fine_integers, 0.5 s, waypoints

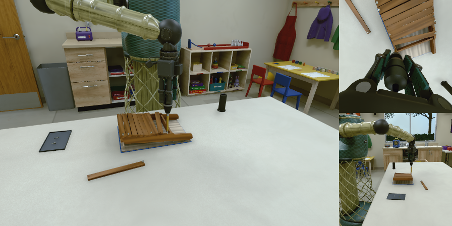R 728 61 219, 0 0 -100, -90 44 0, 35. Base. Camera 1463 4 517, -89 8 -45, 8 100 2
72837,6069,21899,16599,-26652,-58,3508,0,0,0

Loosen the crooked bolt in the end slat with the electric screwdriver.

72925,5956,21902,1118,-31350,38,2525,25,-2,3
